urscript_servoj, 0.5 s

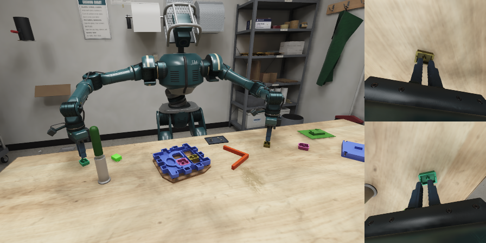R joints 73 73 -86 70 -91 76 52, 448 -551 54, 0 0 -100, -82 -58 0, 13. L joints 50 48 -49 83 63 -96 76, 507 341 45, 0 0 -100, -79 61 1, 12. Torso joints 349. Base. Camera 1241 -264 466, -92 20 -35, 22 98 -2
servoj([1.2657, 1.2684, -1.4956, 1.2259, -1.5798, 1.3340, 0.9092]) # right
rq_move(226) # right
servoj([0.8785, 0.8312, -0.8530, 1.4465, 1.1073, -1.6712, 1.3341]) # left
rq_move(226) # left
set_torso([0.349])
set_base([0.000, 0.000, 0.0000])

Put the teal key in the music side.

servoj([0.8511, 0.8102, -0.8650, 1.4082, 1.0832, -1.6223, 1.3157]) # left
set_base([0.000, 0.000, -0.0001])
